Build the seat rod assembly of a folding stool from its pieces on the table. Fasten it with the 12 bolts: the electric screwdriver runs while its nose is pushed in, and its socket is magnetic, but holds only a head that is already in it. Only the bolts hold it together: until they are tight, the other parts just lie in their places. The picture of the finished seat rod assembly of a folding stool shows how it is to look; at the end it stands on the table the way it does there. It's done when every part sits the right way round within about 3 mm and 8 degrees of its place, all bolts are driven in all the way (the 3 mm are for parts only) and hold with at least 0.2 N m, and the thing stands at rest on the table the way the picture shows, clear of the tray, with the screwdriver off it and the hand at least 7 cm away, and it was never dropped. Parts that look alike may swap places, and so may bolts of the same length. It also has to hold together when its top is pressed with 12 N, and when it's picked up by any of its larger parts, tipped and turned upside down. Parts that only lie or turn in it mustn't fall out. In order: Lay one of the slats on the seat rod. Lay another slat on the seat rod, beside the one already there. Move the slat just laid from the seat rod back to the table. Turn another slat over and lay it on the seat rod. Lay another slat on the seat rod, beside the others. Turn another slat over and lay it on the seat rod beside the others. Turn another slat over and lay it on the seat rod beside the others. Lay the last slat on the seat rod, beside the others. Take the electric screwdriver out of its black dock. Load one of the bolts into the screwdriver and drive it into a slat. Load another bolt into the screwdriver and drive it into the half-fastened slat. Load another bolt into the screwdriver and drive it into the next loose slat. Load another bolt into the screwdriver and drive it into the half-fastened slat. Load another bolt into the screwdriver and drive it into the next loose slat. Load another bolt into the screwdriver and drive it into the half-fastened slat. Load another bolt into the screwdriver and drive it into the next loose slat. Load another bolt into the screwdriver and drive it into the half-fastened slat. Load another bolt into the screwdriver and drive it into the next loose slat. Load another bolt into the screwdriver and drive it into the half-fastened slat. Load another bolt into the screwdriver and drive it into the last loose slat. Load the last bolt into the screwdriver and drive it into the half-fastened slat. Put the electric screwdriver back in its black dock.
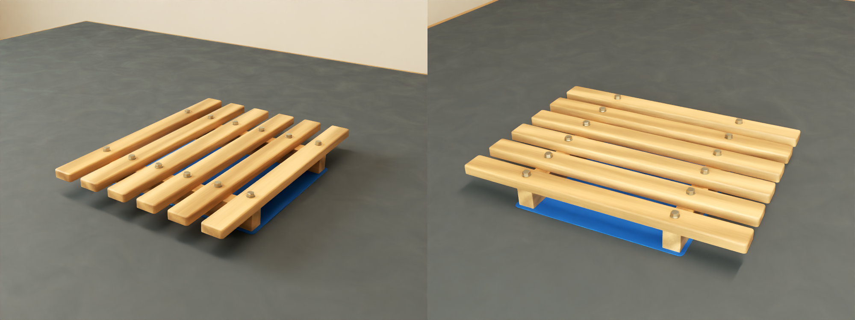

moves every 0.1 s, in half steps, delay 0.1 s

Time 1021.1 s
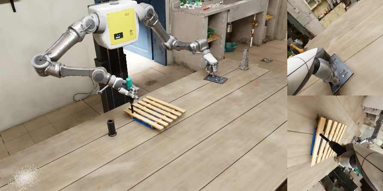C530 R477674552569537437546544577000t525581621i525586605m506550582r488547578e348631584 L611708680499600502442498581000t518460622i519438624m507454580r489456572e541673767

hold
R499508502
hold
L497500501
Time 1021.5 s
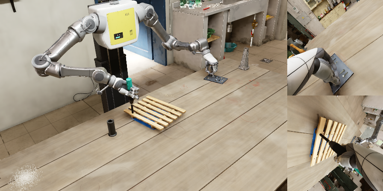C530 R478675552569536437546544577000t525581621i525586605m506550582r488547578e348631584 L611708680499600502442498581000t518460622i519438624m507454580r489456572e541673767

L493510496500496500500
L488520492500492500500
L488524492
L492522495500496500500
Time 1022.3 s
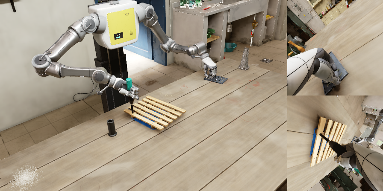C530 R478675552569536438546544577000t525580621i525585605m506549581r488547578e348631584 L609714678499600502438498579000t518460622i519438624m507454580r489456572e537676764

L497506501
L499508502t500501501
R499504502498500499500 L499508502
hold
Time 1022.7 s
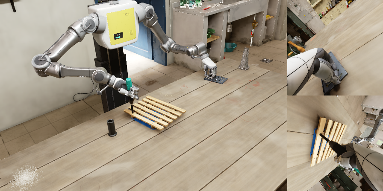C530 R477675552569536437546544577000t525580621i525585605m506549581r488547578e348631584 L609715678499600502438498579000t518458621i519438624m507454580r489456572e537677764

Lt500501501i500501500
Lt500498500i501504498m500499498r500500498
R499500502 Lt500495499i501507497m500500496r500500497
R499494502498498499500 Lt500493498i501509496r500500497
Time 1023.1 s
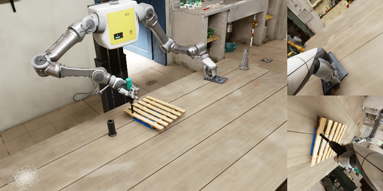C530 R477675552569536437546545577000t525580621i525585605m506549581r488547578e348631584 L609715678499600502438498579000t519457621i519439623m507453579r489456571e537677764

R498492503498496499500 L498506503t500494498m500500497r500500497
R498492506498496499500 Lt500495498m500500497r500500497
R500492504498496499500 Lt500495498m500500497r500500497
R502490504 Lt500495498m500500497r500500497
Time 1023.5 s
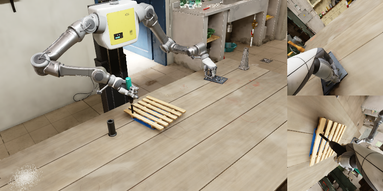C530 R477674552571536439544545577000t525580621i525585605m506549581r488547578e347629583 L609715677499600502438498579000t519455621i520442622m507453574r489456567e537677764

R502490504 L498502503t500495498m500500497r500499497
R501492506 L498496503t500495498m500500497r500499497
R498492503 L500488504t500495498m500500497r500499497
R494492501 L499480502t500496499i501505498m500499498r500499498
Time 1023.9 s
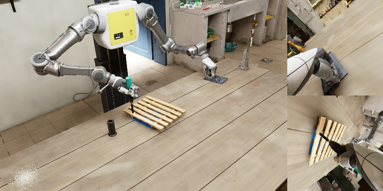C530 R478673552571535439544545578000t525580621i525585605m506549581r488547578e347628583 L609715678499600502438498579000t519455620i520443622m507453571r489455563e537677764

R497492501 L498472499t500495499i501505498r500499499
R501492503 L499468502t500494498i501506497
R498498503 L501510503t500493498i501507497m500499499r500499499
Lt500493498
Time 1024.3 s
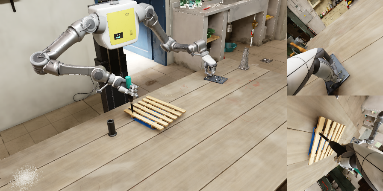C530 R477672552571535439544545578000t525580621i525585605m506549581r488547578e347627582 L609709678499600501438498579000t519455621i520443622m507452569r489454561e539676765

R499500502 Lt500493498
Lt500493497i501508496
Lt500493497
Lt501493497
Lt500493497
Lt500493497
Lt500493497
Lt500493497
Lt500493497
Lt500493497
Lt500493497
Lt500493497
Lt500493497
Lt500493497
Lt500493497
R501494503 Lt500493497
Lt500493497
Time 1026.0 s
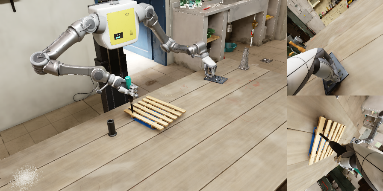C530 R477672552571535439544545578000t525580621i525585605m506549581r488547578e347627583 L609713678499600502438498579000t519454621i520443623m507451568r489454560e538676764

Lt500493497
Lt500493497
Lt500493497
Lt500493497
Lt500493497
Lt500493497
Lt500493497
Lt500493497
Lt500493497
Lt500493497
Lt500493497
Lt500493497
Lt500493497
Lt500493497
Lt500493497
Lt500493497
Lt500493497
Lt500493497
Lt500493497
Lt500493497
Lt500493497
Lt500493497
Lt500493497
Lt500493497
Lt500493497
Lt500493497
Lt500493497
Lt500493497
Lt500493497
Lt500493497
Lt500493497
Lt500493497
Lt500493497
Lt500493497
Lt500493497
Lt500493497
Lt500493497
Lt500493497
Lt500493497
Lt500493497
Lt500493497
Lt500493497
Lt500493497
Lt500493497
Lt500493497
Lt500493497
Lt500493497
Lt500493497
Lt500493497
Lt500493497
Lt500493497
Lt500493497
Lt500493497
Lt500493497
Lt500493497
Lt500493497
Lt500494498i501506497m500500501r500500501
Lt499500500i500501499m499500502r500502505
Lt499506501i499495501m499500506r500500507
Lt499507501i499494501m499501510r500502509
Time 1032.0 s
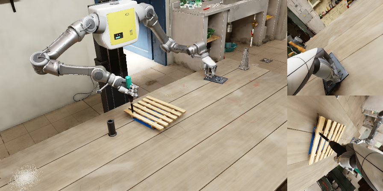C530 R478672552571535439544545578000t525580621i525585605m506549581r488547578e347627582 L609713678499600502438498579000t519455621i520443623m507452569r489454562e538676764

Lr500502507
Lr500502504
L498492503m500500502
L496482502m500500502
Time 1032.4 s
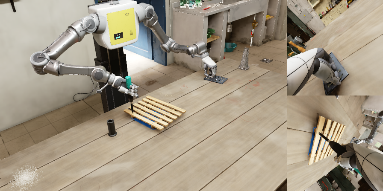C530 R478672552571535439544545578000t525580621i525585605m506549581r488547578e347627582 L609713678499600502438498579000t518461622i519436624m506453578r489457571e538676764

L497476501
L499476502
L499482502
hold
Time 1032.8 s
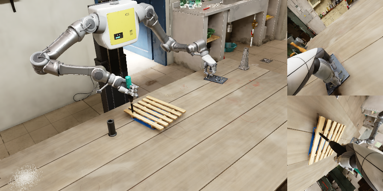C530 R478672552571535439544545578000t525580621i525585605m506549581r488547578e347627582 L608709678499600501438498579001t518462622i519436624m507453580r489457571e539675765

hold
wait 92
L502498501t500499500i500502500
L508496498500496500500t500498500i500503499
L516496494500490500500t500495498i501506497m500500498r500500497
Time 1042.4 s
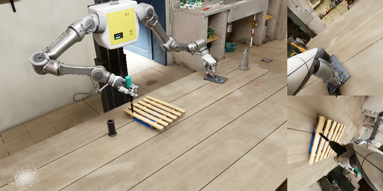C530 R478672552571535439544545578000t525580621i525585605m506549581r488547578e347627582 L608708678499600502438498579000t518461622i519436624m507453580r489457571e539675765

L528494487500482500500t500499500i500501500m500500501r499500500
L536492481498476499500t500501501r500500501
L539490480498474499500
L538490482501474498500
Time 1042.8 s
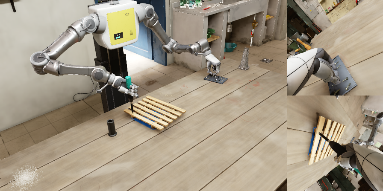C530 R478672552571535439544545578000t525580621i525585605m506549581r488547578e347627582 L615707674498600501427498569000t518460622i519438624m507454580r489457571e541677758

L528498490501480498500
L513512494
L504512500501496498500
hold
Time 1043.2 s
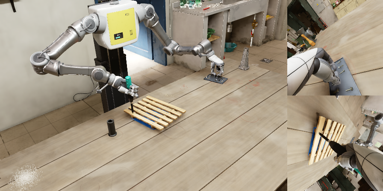C530 R478672552571535439544545578000t525580621i525585605m506549581r488547578e347627582 L620708672498600501420498560000t518460623i519438624m507454580r489457572e543678751

L499498502
hold
hold
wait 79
L498508496
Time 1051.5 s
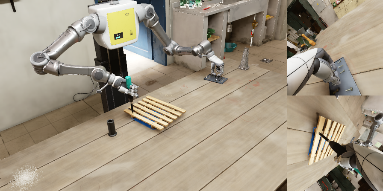C530 R478672552571535439544545578000t525580621i525585605m506549581r488547578e347627582 L620708672499600501419498559000t518460623i519438624m507454580r489457572e543678750

L492520490
L492524490497502501500
L494524494
L498518499500500500500
